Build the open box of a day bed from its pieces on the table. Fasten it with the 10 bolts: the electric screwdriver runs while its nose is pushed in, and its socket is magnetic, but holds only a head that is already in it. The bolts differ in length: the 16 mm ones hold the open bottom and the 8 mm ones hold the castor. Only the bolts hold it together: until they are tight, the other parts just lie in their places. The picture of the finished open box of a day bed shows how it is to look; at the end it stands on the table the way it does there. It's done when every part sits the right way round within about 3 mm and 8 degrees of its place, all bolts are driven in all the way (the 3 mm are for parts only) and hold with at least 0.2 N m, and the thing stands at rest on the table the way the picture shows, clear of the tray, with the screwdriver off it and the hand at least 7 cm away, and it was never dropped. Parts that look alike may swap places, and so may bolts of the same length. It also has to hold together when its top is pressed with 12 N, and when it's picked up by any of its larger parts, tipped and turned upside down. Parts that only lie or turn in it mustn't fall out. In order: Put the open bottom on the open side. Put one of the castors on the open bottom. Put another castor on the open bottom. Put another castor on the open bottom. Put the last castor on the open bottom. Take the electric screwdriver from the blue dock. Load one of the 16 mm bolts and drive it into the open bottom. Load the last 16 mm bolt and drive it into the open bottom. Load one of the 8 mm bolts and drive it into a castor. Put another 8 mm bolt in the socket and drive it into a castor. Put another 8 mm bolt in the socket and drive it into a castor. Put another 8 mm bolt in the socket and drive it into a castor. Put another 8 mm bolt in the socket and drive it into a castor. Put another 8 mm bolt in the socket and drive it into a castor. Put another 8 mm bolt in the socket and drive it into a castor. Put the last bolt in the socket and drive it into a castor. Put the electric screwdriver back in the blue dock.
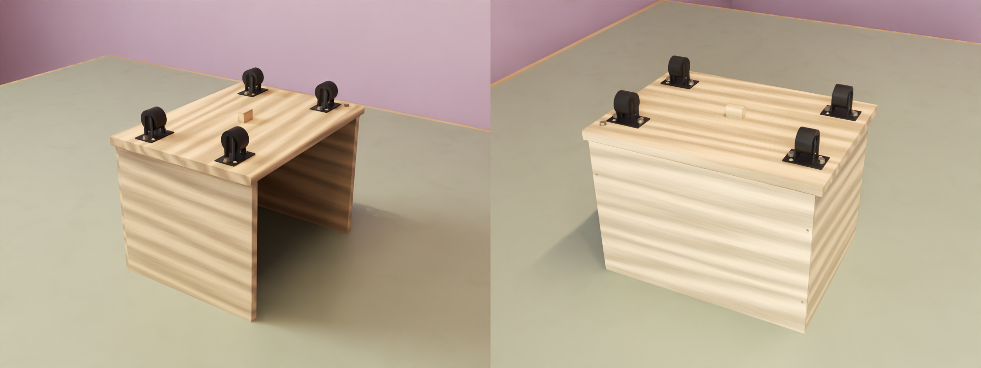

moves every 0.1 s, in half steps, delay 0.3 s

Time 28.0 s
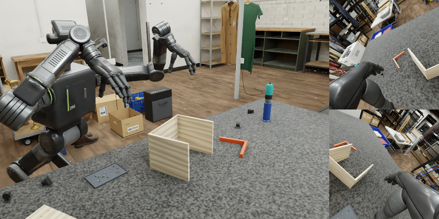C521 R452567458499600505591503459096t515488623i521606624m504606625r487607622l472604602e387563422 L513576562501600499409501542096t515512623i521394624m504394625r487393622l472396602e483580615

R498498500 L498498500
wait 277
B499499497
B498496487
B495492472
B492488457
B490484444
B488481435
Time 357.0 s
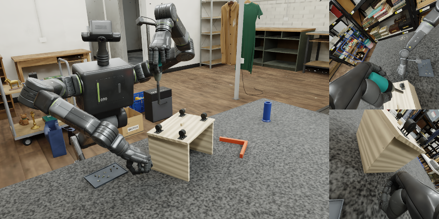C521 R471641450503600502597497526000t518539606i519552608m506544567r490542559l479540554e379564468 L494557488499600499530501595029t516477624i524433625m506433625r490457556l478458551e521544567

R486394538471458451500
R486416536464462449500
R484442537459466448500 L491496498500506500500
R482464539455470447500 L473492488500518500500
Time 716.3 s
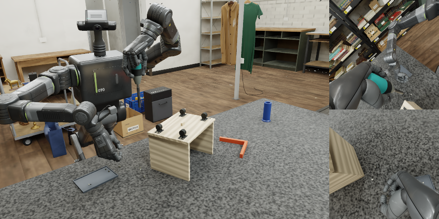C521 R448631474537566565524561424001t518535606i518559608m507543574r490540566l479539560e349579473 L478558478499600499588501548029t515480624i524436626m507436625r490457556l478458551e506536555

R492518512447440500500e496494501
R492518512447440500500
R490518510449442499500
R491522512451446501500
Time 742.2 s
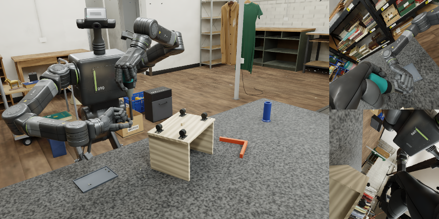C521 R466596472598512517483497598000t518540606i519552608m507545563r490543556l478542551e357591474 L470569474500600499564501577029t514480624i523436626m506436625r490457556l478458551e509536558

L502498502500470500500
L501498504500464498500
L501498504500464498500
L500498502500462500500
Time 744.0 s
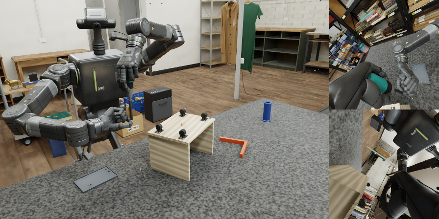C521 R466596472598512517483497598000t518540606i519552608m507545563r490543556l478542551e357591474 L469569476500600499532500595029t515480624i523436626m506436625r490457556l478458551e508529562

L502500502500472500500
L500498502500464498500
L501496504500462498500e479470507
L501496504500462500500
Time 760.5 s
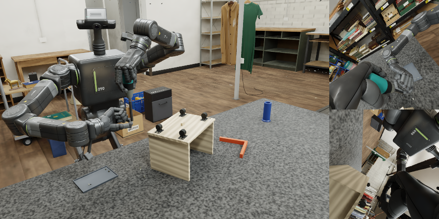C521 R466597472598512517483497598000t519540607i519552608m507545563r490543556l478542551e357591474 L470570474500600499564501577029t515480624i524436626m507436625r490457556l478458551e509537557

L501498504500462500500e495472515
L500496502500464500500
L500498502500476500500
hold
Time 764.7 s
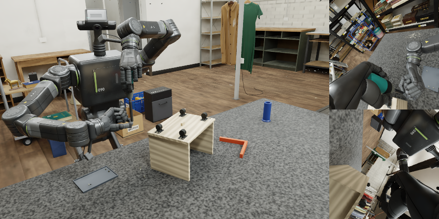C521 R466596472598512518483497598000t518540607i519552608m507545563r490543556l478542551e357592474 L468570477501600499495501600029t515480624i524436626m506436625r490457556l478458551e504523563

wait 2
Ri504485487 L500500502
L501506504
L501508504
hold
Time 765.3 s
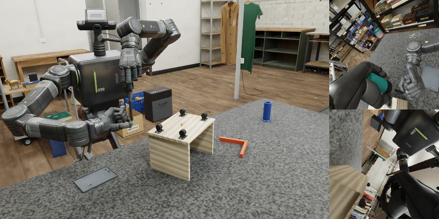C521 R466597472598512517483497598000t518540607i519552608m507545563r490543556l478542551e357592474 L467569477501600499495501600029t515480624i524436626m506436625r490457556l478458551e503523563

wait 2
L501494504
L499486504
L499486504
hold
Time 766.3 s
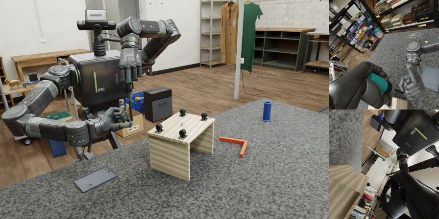C521 R466596472598512517483497598000t518540607i519552608m507545563r490543556l478542551e357592474 L467569477501600500495500600029t515480624i524436626m506436625r490457556l478458551e503523563

Rt500513493 L501498504
L501504504
L501506504500508500500
L501502504500522500500e512514497
L499498504500534500500
L499498504500538500500
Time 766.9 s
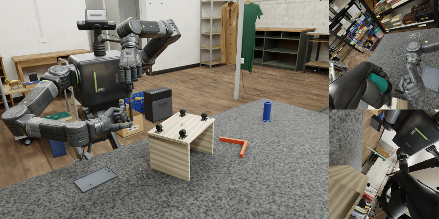C521 R466597472598512517483497598000t518540607i519552608m507545563r490543556l478542551e357592474 L467570477501600499495501600029t515480624i524436626m506436625r490457556l478458551e504523563

L499498504500538500500
L499498504500536500500
R498496502 L499500504500528500500
hold
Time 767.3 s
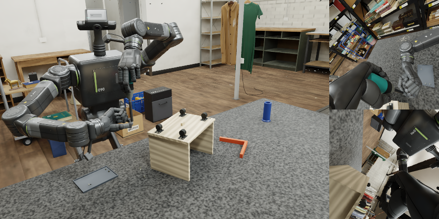C521 R466597472598512517483497598000t518540607i519552608m507545563r490543556l478542551e357592474 L468570476501600499517501599029t515480624i524436626m506436625r490457556l478458551e507527563

L501496504
L501490504
L501488504
hold
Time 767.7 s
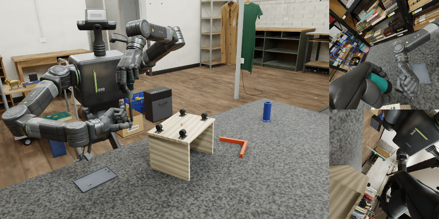C521 R466597472598512517483497598000t518540607i519552608m507545563r490543556l478542551e357592474 L469570476501600499532501595029t515480624i524436626m506436625r490457556l478458551e509531561

L501494504500500500500
hold
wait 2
L499498504
L499504504e500498500
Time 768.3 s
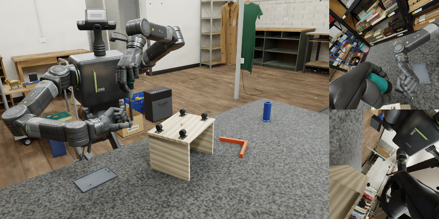C521 R466597472598512517483497598000t518540607i519552608m507545563r490543556l478542551e357592474 L469569476501600499531501595029t515480624i524436626m506436625r490457556l478458551e509531561

L501506504
L500504502
hold
hold
L501494504
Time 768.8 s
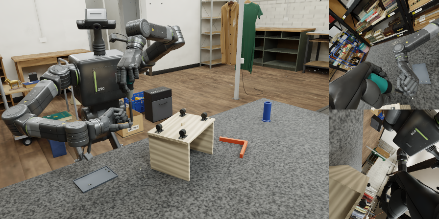C521 R466597472598512517483497598000t518540607i519552608m507545563r490543556l478542551e357591474 L469570476501600499531501595029t515480624i524436626m506436625r490457556l478458551e509530562

Rt499513493 L501486504
L501484504
L499488504
L499492504
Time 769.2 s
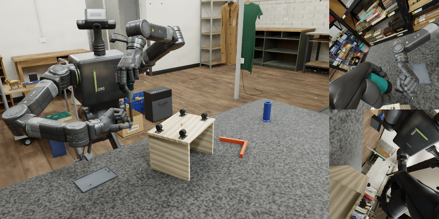C521 R466597472598512518483497598000t518540607i519552608m507545563r490543556l478542551e357591474 L469570476501600499531500595029t515480624i524436626m506436625r490457556l478458551e509530561

hold
hold
hold
L501498504
L501504504
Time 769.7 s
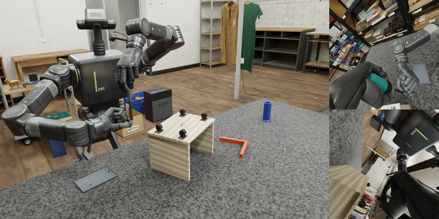C521 R466597472598512517483497598000t517540607i519552608m507545563r490543556l478542551e357591474 L469569476501600499531501595029t515480624i524436626m506436625r490457556l478458551e508530561

L500506502500508500500
L500502502500520500500
L501500504500532500500
L499500506500536500500
L499500506500538500500
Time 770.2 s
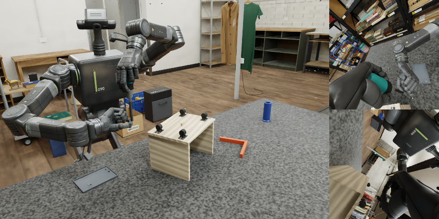C521 R466597472598512517483497598000t517540607i519552608m507545563r490543556l478542551e357591474 L469570476501600499533501595029t515480624i524436626m506436625r490457556l478458551e509531561

L499498504500538500500
L499498504500530500500e495516487
Re502502498 L501500504500516500500
L501496506e496498499
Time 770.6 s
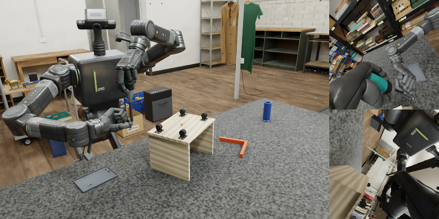C521 R466597472598512517483497598000t517540607i519552608m507545563r490543556l478542551e357591474 L470570475500600499553501585029t515480624i524436626m506436625r490457556l478458551e510536559

L501496506
L500482502
hold
Rt501512493i504484486
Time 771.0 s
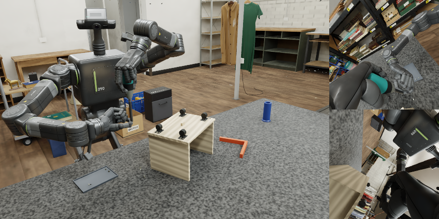C521 R466597472598512518483497598000t517540607i519552608m507545563r490543556l478542551e357592474 L470571474500600499564501577029t515480624i524436626m506436625r490457556l478458551e509539557

hold
hold
hold
L501494504
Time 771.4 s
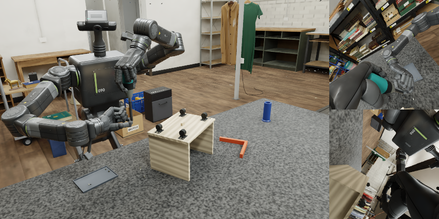C521 R466596472598512517483497598000t516540606i519552608m507545563r490543556l478542551e356592474 L470569474500600499564501577029t515480624i524436626m506436625r490457556l478458551e509537557

L501496506
L501498506
L501498504
hold
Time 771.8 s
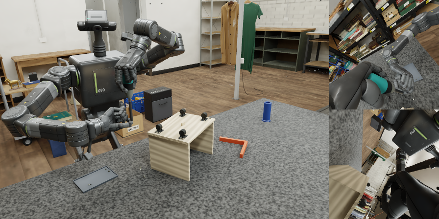C521 R466596472598512517483497598000t516540606i519552608m507545563r490543556l478542551e357592474 L470569474500600499564501577029t515480624i524436626m506436625r490457556l478458551e509537557

hold
hold
hold
Lt501474492
hold
hold
hold
hold
Rt502512493
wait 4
Lt501474493
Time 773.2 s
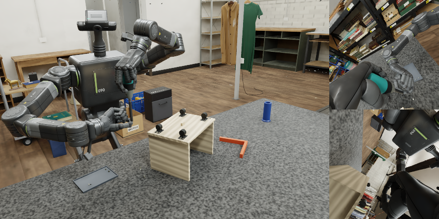C521 R466597472598512517483497598000t516540606i519552608m507545563r490543556l478542551e356592474 L470570474500600499564501577029t515480624i524436626m507436625r490457556l478458551e509537557

hold
hold
Lm500511495
hold
Rt503512494
hold
Li497514495
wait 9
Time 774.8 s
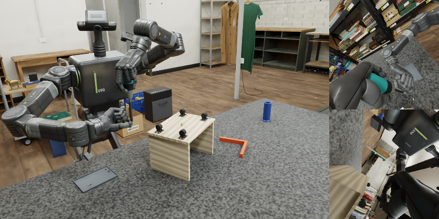C521 R466597472598512517483497598000t516540606i519552608m507545563r490543556l478542551e356592474 L470570474500600499564501577029t515480624i523436626m507436625r490457556l478458551e509538557

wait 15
Rt504512494
hold
hold
hold
hold
hold
hold
hold
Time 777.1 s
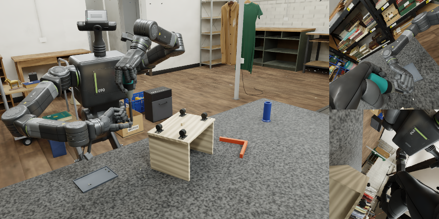C521 R466597472598512517483497598000t517540607i519552608m507545563r490543556l478542551e356592474 L470570474500600499564501577029t515480624i523436626m507436625r490457556l478458551e509538557

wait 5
L501496504
Rt502509496i503489491 L501498504
Rt501503499i501496498
Rt500499500i500501500
Rt500498500
Rt500497500i500502500 Lm499511495
Rt500497500i500503500 Li498513495
Rt500496500i499507500m500499504r500499502l500499501
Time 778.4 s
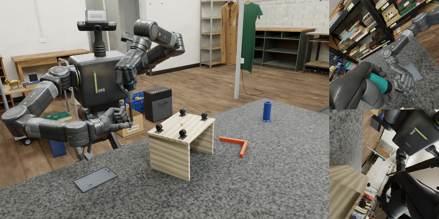C521 R466597472598512517483497598000t518539607i519552609m507545563r490543556l478542551e356592474 L470570474500600499564501577029t515480624i523436626m507436625r490457556l478458551e509538557

Rt500498500m500499506r500500504l501498505 Li498513496
Rm500500506r500499504l500499503
Rm500500506r500498506l501498505
Ri500500499m500499505r500498505l501499504
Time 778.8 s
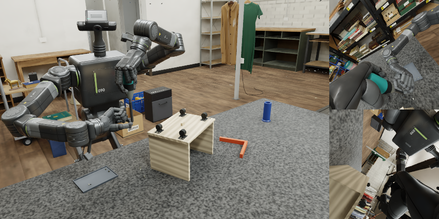C521 R466597472598512517483497598000t517536607i519556608m507545564r490543556l478542551e356592474 L470570474500600499564501577029t515480624i523436625m507436625r490457556l478458551e509538557

Rr500499504
Rr500500502 L498494502
R501502504m499500501r500500502l500500502 L498488502
R498506502 L503480505
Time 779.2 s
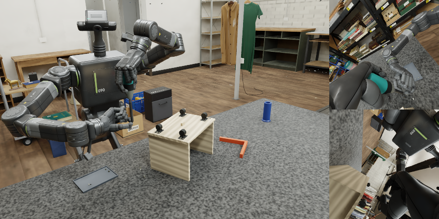C521 R466597472598512517483497598002t517535607i518560608m507544572r490541563l479539557e356592474 L470570474500600499564501577029t515480624i523436626m507436625r490457556l478458551e509538557

R494514501m500500501 L517472511500496500500
R487522499496500501500m500500501 L539472518500490500500
R478536495486498501500 L575480530500478500500e540490542
R471546490471494500500 L604492544500470500500
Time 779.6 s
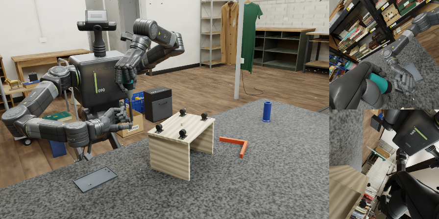C521 R466597472598512517483497598002t518535607i518560608m506543573r490540566l479539559e356592474 L470569474500600499564501577029t515480624i523436626m507436625r490457556l478458551e509537557

R471542488454490498500 L620500549500466500500e565498571
R471536488440486497500 L622508548500466500500
R472522484432484497500 L617504545500466500500
R467524483428480498500 L615504548500466500500e544506568
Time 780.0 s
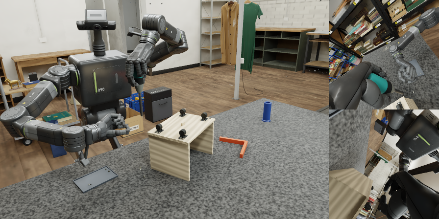C521 R462604471597513518481505598002t518535607i518560608m506543574r490540566l479539560e355592475 L481565479501600499554501584029t515480624i523436626m507436625r490457556l478458551e515535565

R469520480430478497500 L613500548500466500500
R469520480430474497500 L616500552500466500500
R471516482430470497500 L618498551500466500500e531506563
R470518484432468499500 L620502551502466500500
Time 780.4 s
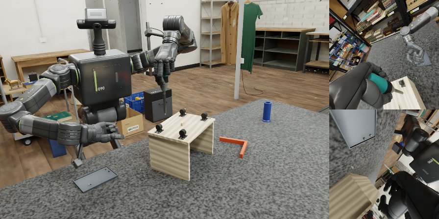C521 R456610468596519521472545585002t518535607i518560608m506543574r490540566l479539560e352588474 L503568489500600499533501594029t515480624i523436626m507436625r490457556l478458551e526537578

R469518482434464499500 L620502549502466500500
R469520480436462500500 L613506546502468500500e516510545
R471520480436460500500 L590514535500474500500
R471520480437458502500 L561522525500482498500
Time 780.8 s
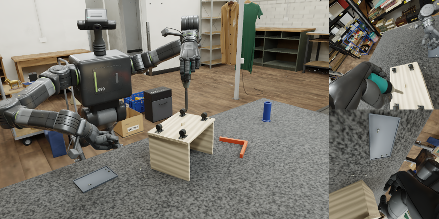C521 R450615466592529528461578549002t518535607i518560608m506543574r490540566l479539560e349583474 L525568499500600499511501599029t515480624i523436626m507436625r490457556l478458551e533538591

R471518482439454502500 L528530514500490498500
R471516482442452505500 L508532508
R470518484444452507500 L498530502
R470518484444452507500 L498522502
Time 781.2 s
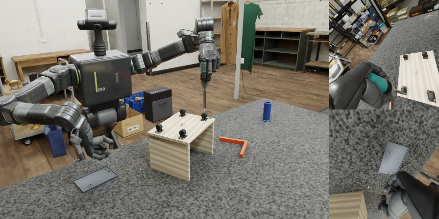C521 R444621463583542536454589502002t518535607i518560608m506543574r490540566l479539560e346580474 L542572507500600499493501600029t515480624i523436626m507436625r490457556l478458551e536541599

R472518484446450508500 L498510502
R470518484447448510500
R472518486447446512500
R473520488448446514500e483490506
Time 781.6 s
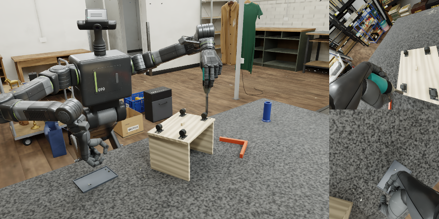C521 R437626459569560542459579455002t518535607i518560608m506543574r490540566l479539560e343579475 L543578507501600500491501600029t515480624i523436626m507436625r490457556l478458551e537544600

R475520487450446515500
R475520487453446517500
R475520487453446517500
R473520488453446519500
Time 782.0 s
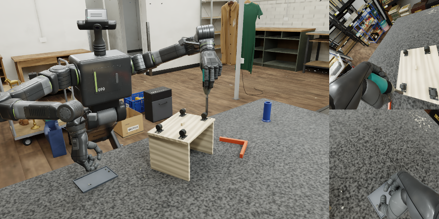C521 R430631456549578539477554419002t518535607i518560608m506543574r490540566l479539560e339578476 L543579508501600499491501600029t515480624i523436626m507436625r490457556l478458551e537544601

R473520490453446519500
R471522490455448520500
R474526492457452520500
R477526491463460519500
